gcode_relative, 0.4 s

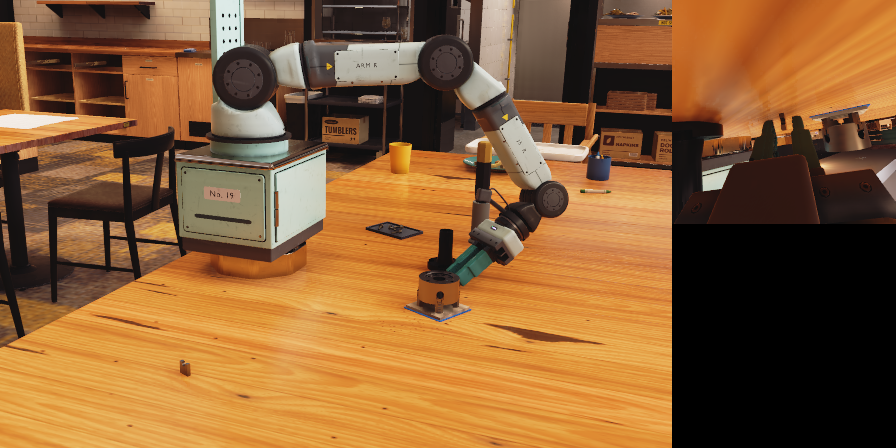R 407 37 23, -58 -55 -60, 69 -73 0, 20. Camera 705 -1314 498, -36 89 -27, 93 38 1

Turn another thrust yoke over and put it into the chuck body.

G91 G1 X-2.7 Y-3.0 Z-0.3 A11.5 B-11.9 C-1.1 S20.4
